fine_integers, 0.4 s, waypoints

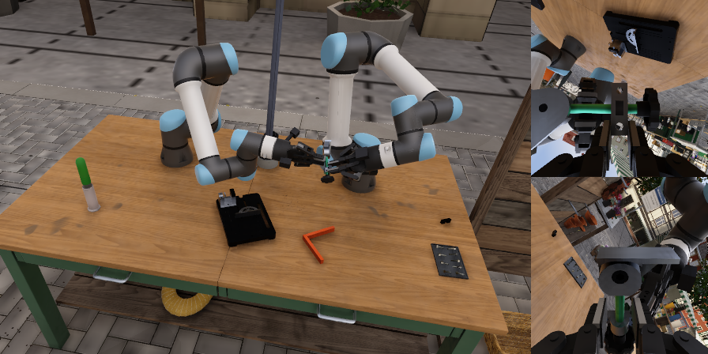R 394 228 316, 6 99 -10, 46 6 89, 24. L 437 289 326, -9 -88 -46, 87 15 -47, 15. Camera 1505 227 1048, -79 -12 -60, -18 98 3
39435,22792,31571,-5674,-20697,-19059,2442,43747,28938,32608,12531,19905,-12840,1548

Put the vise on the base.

39397,23658,31598,-5696,-20679,-19097,2441,43741,28963,32650,12507,19902,-12874,0
